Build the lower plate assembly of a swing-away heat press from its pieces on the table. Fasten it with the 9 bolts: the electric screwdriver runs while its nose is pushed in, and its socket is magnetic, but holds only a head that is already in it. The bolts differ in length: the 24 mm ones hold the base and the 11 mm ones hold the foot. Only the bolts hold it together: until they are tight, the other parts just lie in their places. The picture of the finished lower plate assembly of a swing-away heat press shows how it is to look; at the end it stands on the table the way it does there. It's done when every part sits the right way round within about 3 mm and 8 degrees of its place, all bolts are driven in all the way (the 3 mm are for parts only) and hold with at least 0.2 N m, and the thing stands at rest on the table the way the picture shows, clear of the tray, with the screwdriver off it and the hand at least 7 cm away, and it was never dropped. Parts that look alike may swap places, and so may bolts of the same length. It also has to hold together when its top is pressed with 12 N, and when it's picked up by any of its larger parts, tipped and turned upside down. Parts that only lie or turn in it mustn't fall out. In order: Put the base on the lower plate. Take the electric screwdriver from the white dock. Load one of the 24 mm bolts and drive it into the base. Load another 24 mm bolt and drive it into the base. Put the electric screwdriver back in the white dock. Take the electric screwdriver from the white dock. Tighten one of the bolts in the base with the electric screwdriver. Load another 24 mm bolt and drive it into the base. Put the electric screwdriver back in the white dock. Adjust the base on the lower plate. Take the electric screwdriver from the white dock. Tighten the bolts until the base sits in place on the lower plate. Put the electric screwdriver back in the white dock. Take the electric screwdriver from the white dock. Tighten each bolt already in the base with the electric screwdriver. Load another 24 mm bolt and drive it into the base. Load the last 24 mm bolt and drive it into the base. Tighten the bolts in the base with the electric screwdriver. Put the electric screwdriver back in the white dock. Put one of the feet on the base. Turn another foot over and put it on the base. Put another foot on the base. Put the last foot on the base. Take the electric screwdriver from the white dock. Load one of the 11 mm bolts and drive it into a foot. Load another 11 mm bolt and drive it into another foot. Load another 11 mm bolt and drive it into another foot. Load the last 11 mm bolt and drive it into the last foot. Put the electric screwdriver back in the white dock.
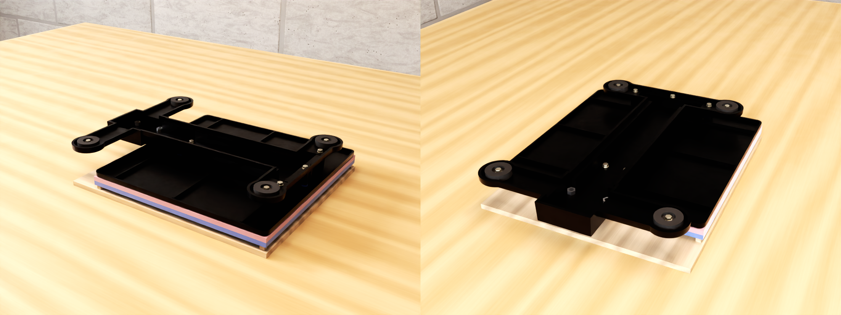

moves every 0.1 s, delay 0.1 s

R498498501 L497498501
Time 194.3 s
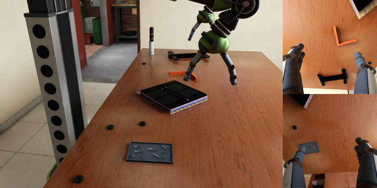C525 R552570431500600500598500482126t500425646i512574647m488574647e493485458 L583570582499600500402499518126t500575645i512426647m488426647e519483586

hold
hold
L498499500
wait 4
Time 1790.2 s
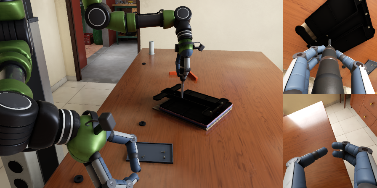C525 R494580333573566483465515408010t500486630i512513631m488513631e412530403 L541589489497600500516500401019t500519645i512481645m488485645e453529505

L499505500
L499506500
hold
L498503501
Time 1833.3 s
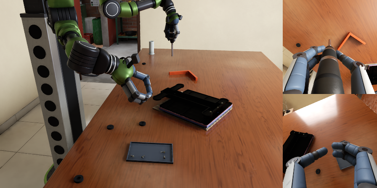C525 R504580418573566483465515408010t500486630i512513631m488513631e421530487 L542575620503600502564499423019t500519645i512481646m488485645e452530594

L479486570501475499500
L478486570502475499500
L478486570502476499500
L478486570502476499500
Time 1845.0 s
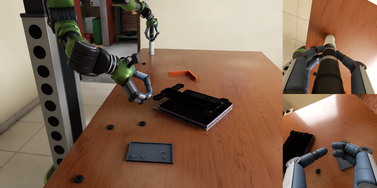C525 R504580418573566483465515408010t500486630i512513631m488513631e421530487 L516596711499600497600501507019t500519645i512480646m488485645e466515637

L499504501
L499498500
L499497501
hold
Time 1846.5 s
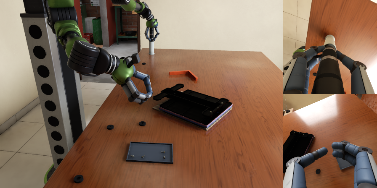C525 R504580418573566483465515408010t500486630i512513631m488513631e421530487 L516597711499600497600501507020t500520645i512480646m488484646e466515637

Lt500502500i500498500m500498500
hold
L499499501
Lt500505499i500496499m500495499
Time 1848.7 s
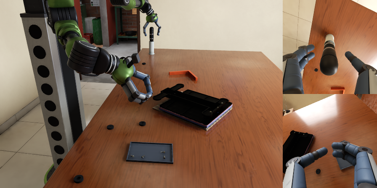C525 R504580418573566483465515408010t500486630i512513631m488513631e421530487 L516583712500600498600500507083t500551646i512451647m488451647e464517634

L499442499t500512500i500488500m500488500
L499445499t500505500i500495500m500495500
L499455499t500508500i500491500m500491500
L499467499
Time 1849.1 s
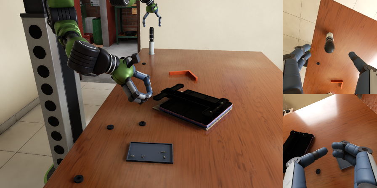C525 R504580418573566483465515408010t500486630i512513631m488513631e421530487 L516566712500600498600500507102t500560646i512441647m488441647e464517633

L499480499
Li500499499
hold
hold
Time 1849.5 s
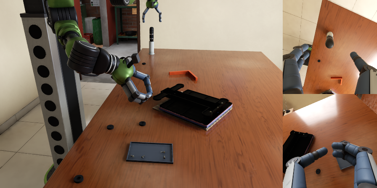C525 R504580418573566483465515408010t500486630i512513631m488513631e421530487 L516562712499600498600501507109t500564646i512438647m488437647e464517634

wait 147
Lt500502500i500498501m500499500
Lt500505500i500495501m500496500
Lt500508500i500492500m500492500
Lt500509500i500492500m500491500
Li500494500
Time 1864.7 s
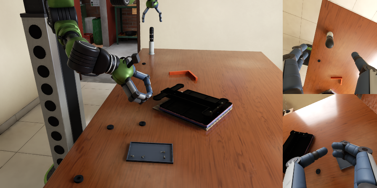C525 R504580418573566483465515408010t500486630i512513631m488513631e421530487 L516562712499600498600501507123t500570646i512431647m488431647e464517634

Li500497500
Lm500499500
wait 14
L498500498t500498500i500501500m500502500
L497502494500502500500t500494502i500505501m500505501
L496506488501505501500t500486504i500511503m500511503
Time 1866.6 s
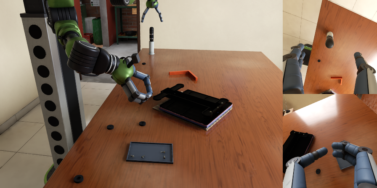C525 R504580418573566483465515408010t500486630i512513631m488513631e421530487 L516562711499600498600501507126t500573646i512428647m488428647e464517633

L494512479503509501500t500474506i500520505m500520505
L492519468504514502500t500473504i500520504m500520504
L488527457505518502500t500469500i500524502m500524502
L486532450505522503500t500483498i500514500m500514500
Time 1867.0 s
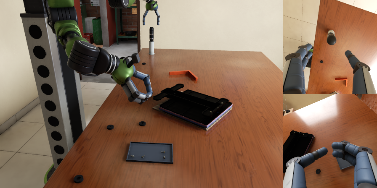C525 R504580418573566483465515408010t500486630i512513631m488513631e421530487 L514567704498600501600503494075t500542651i512450652m488450652e462521626

L485536444505524503500t500484496i500515498m500515498
L484538442504526503500t500492495i500509496m500509496
L484539442503527503500t500482490i500519493m500519493
L484539441501527503500t500484491i500518493m500518493
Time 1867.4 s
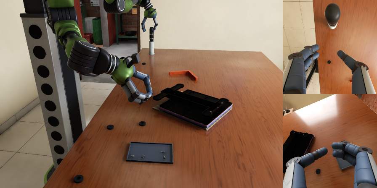C525 R504580418573566483465515408010t500486630i512513631m488513631e421530487 L510579686495600507595507468039t500524645i512468648m488468648e456527612

L484539441500528502500t500496496i500508496m500508496
L483540441499528502500t500505499i500499498m500499498
L484540441498528501500t500516494i500493489m500492489
L484539442497527501500t500513491i500495487m500495487
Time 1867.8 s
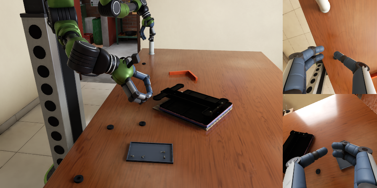C525 R504580418573566483465515408010t500486630i512513631m488513631e421530487 L505591668495599509581509442030t500523639i512476641m488475641e451529599

L485539445496525501500t500507491i500496490m500496490
L486538450495523501500t500506495i500493496m500494496
L488536458495519500500t500501497i500501499m500501499
L491533468496515500500t500499498i500503499m500503499
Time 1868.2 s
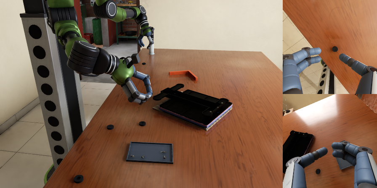C525 R503580418573566483465515408010t500486630i512513631m488513631e421530487 L501603652496600506563507423044t500532631i512470631m488471631e446530592

L494529479497510500500t500497499
L496523488i500501499m500501499
L498517494t500496499i500502499m500503499
L499511498t500491496i500506498m500506498
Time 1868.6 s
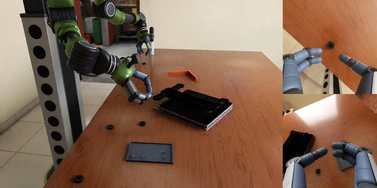C525 R504580418573566483465515408010t500486630i512513631m488513631e421530487 L500612647497600504556505417037t500529629i512474630m488474630e446530591

Lt500488494i500509497m500509497
Lt500500501i500499501m500499501
hold
Li500495502
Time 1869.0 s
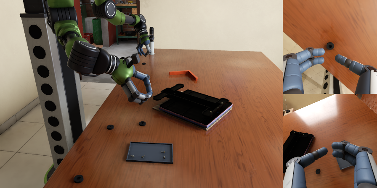C525 R504580418573566483465515408010t500486630i512513631m488513631e421530487 L500613647497600503556505417029t500524628i512477630m488477630e446530591

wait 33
L499500500
L499502500
L499505500
L499510500
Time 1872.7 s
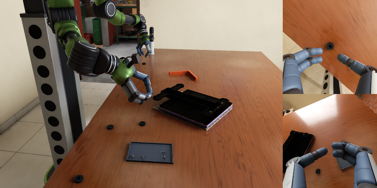C525 R504580418573566483465515408010t500486630i512513631m488513631e421530487 L500614647497600503556505417033t500526629i512475630m488475631e446530592

L499516500
L499521500
L499523501
L499520500
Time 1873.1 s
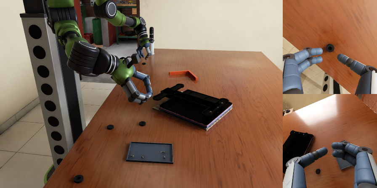C525 R504580418573566483465515408010t500486630i512513631m488513631e421530487 L500619647497600503556505417033t500526629i512475630m488475631e448530593

L499515500
L499509500
hold
hold
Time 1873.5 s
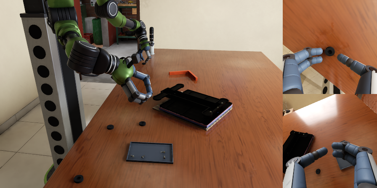C525 R504580418573566483465515408010t500486630i512513631m488513631e421530487 L500623647497600503556505417033t500526629i512475630m488475631e449530595

hold
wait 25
L500501500
L500504500
L500506500
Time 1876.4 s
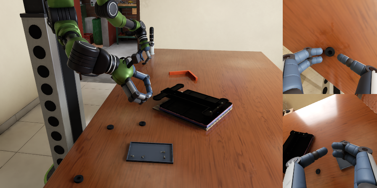C525 R504580418573566483465515408010t500486630i512513631m488513631e421530487 L500624647497600503556505417033t500526629i512475630m488475631e449530595

L500507500
L499507500
L499505499
L499504500
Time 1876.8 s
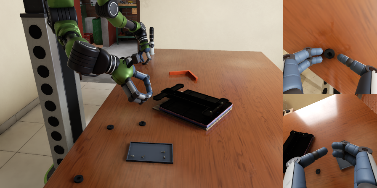C525 R504580418573566483465515408010t500486630i512513631m488513631e421530487 L500626647497600503556505417033t500526629i512475630m488475631e449530596

L499503500
L499503500
L499503500
L499499500
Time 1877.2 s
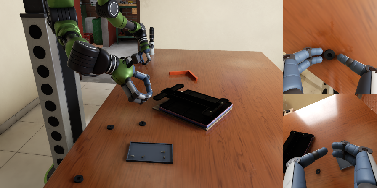C525 R503580418573566483465515408010t500486630i512513631m488513631e421530487 L500627647497600503556504417033t500526629i512475630m488475631e450530596

L499499500
Lt500501501
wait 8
Lt500499500i500501500m500502500
L500500500500501499500t500495500i500505500m500505500
Lm500505500
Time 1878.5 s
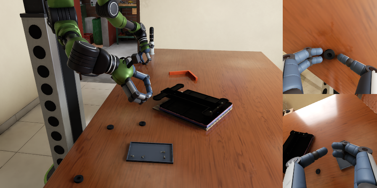C525 R504580418573566483465515408010t500486630i512513631m488513631e421530487 L500627647497600503556505417033t500526630i512476630m488476631e450530596

Lt500495500i500505500m500505500
L499499500t500495500i500505500m500505500
Lt500495500i500505500m500505500
L499498500t500495500i500505500m500505500
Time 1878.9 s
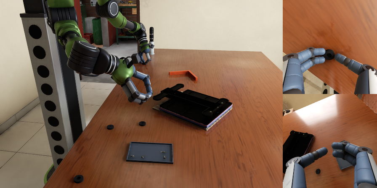C525 R504580418573566483465515408010t500486630i512513631m488513631e421530487 L500627647498600503555504417019t500519630i512482630m488483631e449530596

Lt500499500i500500501m500501500
L499498500t500498499i500501499m500502499
Lt500496497i500503498m500503497
L499498500t500495496i500504497m500505497
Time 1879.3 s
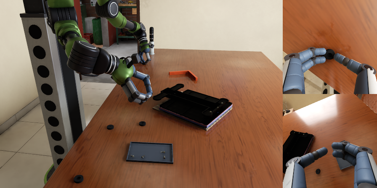C525 R504580418573566483465515408010t500486630i512513631m488513631e421530487 L500626647498600503555504417016t500517629i512483631m488484631e449530596

Lt500497498i500503499m500503498
Lt500496499i500503499m500504499
hold
Lt500495498i500503499
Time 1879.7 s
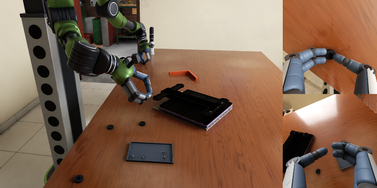C525 R504580418573566483465515408010t500486630i512513631m488513631e421530487 L500626647498600503555504417015t500516629i512484630m488484631e449530596

Li500504498m500504498
Lm500505498
hold
hold
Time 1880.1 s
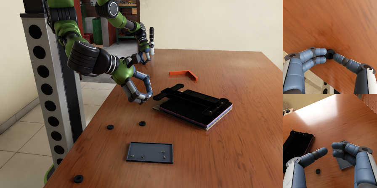C525 R504580418573566483465515408010t500486630i512513631m488513631e421530487 L500626647498600503555504417015t500516629i512484630m488484631e449530596

Li500504499
hold
hold
hold
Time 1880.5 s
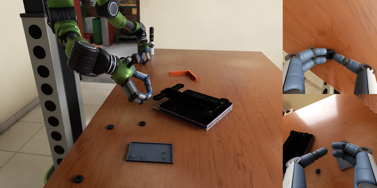C525 R504580418573566483465515408010t500486630i512513631m488513631e421530487 L500626647498600503555504417015t500516629i512484631m488484631e449530596

Li500504498
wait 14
Rt500499500i500501500m500501500
R496501502500499502500 L499497500
R493504505499499504500t500498500i500502500m500502500 L499494500
R486509511499497508500 L499488500
R479514517498495512500t500497500i500503500m500503500 L500482500
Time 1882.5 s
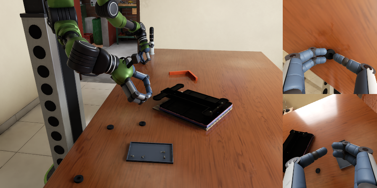C525 R502580418571568484465514407012t500485630i512514631m488514631e421530488 L500625647498600503555504417015t500516629i512484631m488484631e449530595

R470520524498493518500i500503500 L500477498501502500500
R463524530498491522500t500497500i500503500m500503500 L501473495502505499500
R457528533498489526500t500497500i500504500m500504500 L503474489505511498500
R455530535499487529500i500503500 L505477482507517497500
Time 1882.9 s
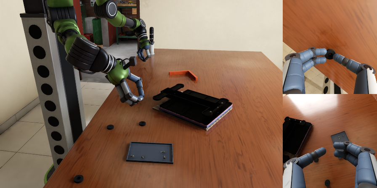C525 R493587426559580487470506405018t500482630i512517631m488517631e418529494 L500618646498600505553505415015t500516629i512484631m488484631e446530591

R453531535499485531500t500496500i500504500m500504500 L507482475511525496500
R453531536499483533500 L509487469513531495500
R455532535499483532500t500496500i500504500m500504500 L510491464514536494500
R459532533500483531500 L511493462514539493500
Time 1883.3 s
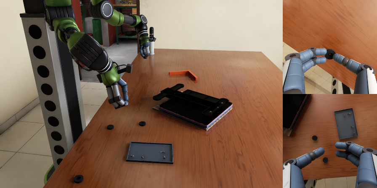C525 R480596436536593492483498401026t500478630i512521631m488521631e416529496 L502613640503599514534512407015t500516629i512484631m488485631e442530586

R465532527500485526500t500497500i500503500m500503500 L510495461513541493500
R473531521500487521500 L510495461513542493500
R481528514500491515500 L510496461512542494500
R489524509500494509500 L511496461512542494500
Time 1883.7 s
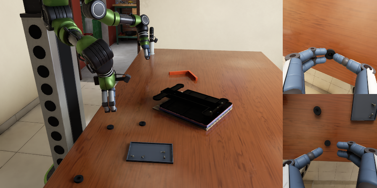C525 R467607445506600495503495400033t500474630i512524631m488524631e413528495 L507611627521595525489527404015t500516629i512484631m488485631e431528579

R494518505 L510496462511542494500
R497513503 L510496462510543494500
L510496462510543494500
L511495462509543494500
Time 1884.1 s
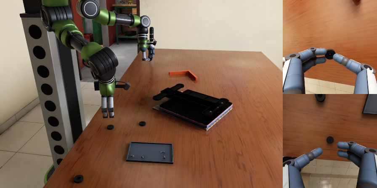C525 R465613447501600495507495400033t500474630i512525631m488524631e413529494 L511610615538590523451540423014t500516629i512484631m488485631e424527580

R499501500 L511495462509543495500
L512495463509543495500
L512496463509543495500
L513496463509543495500t500495497
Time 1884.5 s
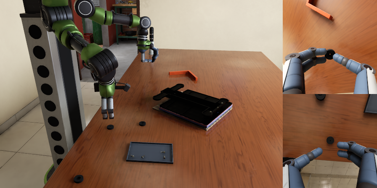C525 R465614447501600495507495400033t500474630i512525631m488524631e414529494 L515608603550586511425550457014t500516629i512484630m488485631e420527584

L513496462508544495500
L513495462508544495500
L513495462508544495500
L513495461509543495500
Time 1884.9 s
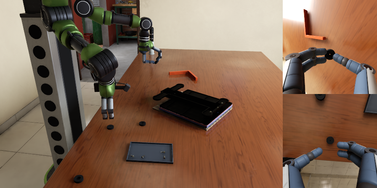C525 R465614447501600495507495400033t500474630i512525631m488524631e414529494 L519607591556583493417556500014t500516629i512484630m488485631e421527588

L514495461509543495500
L515495461509543495500
L515495461510543496500
L515494461510543496500
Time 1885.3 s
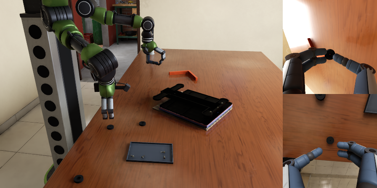C525 R465614447501600495507495400033t500474630i512525631m488524631e414529494 L524606579553581476430558542014t500516629i512484630m488485631e425528592

L515494460511543496500
L515494459511543496500
L516494459511542496500
L515494459512542497500
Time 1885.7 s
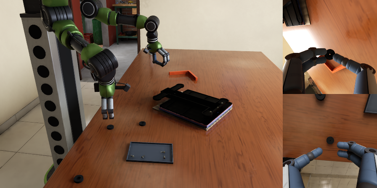C525 R465614447501600495507495400033t500474630i512525631m488524631e414529494 L529604566542583464460553575014t500516629i512484630m488485631e432529593

L516494458513542497500
L516494457514542497500
L516494457515542498500
L516493457515541498500
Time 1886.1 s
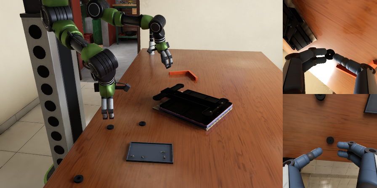C525 R465614447501600495507495400033t500474630i512525631m488524631e414529494 L534603553527588460499542591014t500516629i512484630m488485631e442530591

L516493457516541499500
L515493457517541499500
L515493456519540500500
L515493456520539500500
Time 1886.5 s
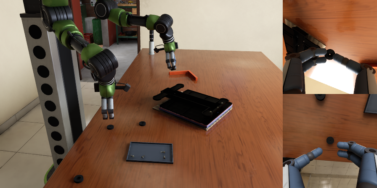C525 R465614447501600495507495400033t500474630i512525631m488524631e414529494 L539601540511594468540525588014t500516629i512484630m488485631e454530585

L515494457520537501500
L513497460519534502500
L511502466517529502500
L509507473514523502500
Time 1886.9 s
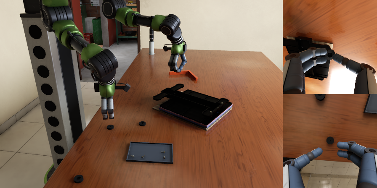C525 R465614447501600495507495400033t500474630i512525631m488524631e413529494 L543600528501599484568511572014t500516629i512484630m488485630e463527576

L505512483509516501500
L502514490505509501500
L500513496
L500510498501502500500
